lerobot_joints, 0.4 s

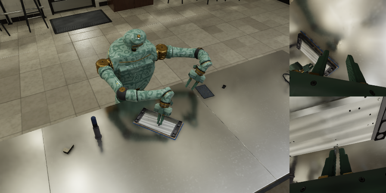R joints 103 -2 -84 65 107 -136 -14, 645 -28 64, 30 -39 -87, 79 61 0, 10. L joints 92 70 -56 106 150 -111 45, 505 290 155, 0 -50 -86, 50 75 -44, 40. Torso joints 148. Base. Camera 1471 -488 1192, -67 29 -68, 41 91 -2
{"right_j1.pos": 102.6, "right_j2.pos": -2.3, "right_j3.pos": -84.0, "right_j4.pos": 65.5, "right_j5.pos": 106.6, "right_j6.pos": -136.3, "right_j7.pos": -14.0, "right_grip.pos": 9, "left_j1.pos": 91.8, "left_j2.pos": 69.6, "left_j3.pos": -55.8, "left_j4.pos": 106.2, "left_j5.pos": 149.8, "left_j6.pos": -110.8, "left_j7.pos": 45.0, "left_grip.pos": 37, "t1.pos": 148.4, "forward.pos": 0.0, "left.pos": 0.0, "turn_left.pos": 0.0}

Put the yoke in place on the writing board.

{"right_j1.pos": 100.0, "right_j2.pos": -1.9, "right_j3.pos": -84.3, "right_j4.pos": 64.8, "right_j5.pos": 101.6, "right_j6.pos": -133.4, "right_j7.pos": -16.4, "right_grip.pos": 7, "left_j1.pos": 91.8, "left_j2.pos": 69.6, "left_j3.pos": -55.8, "left_j4.pos": 106.2, "left_j5.pos": 149.8, "left_j6.pos": -110.8, "left_j7.pos": 45.0, "left_grip.pos": 37, "t1.pos": 148.3, "forward.pos": 0.0, "left.pos": 0.2, "turn_left.pos": 0.0}
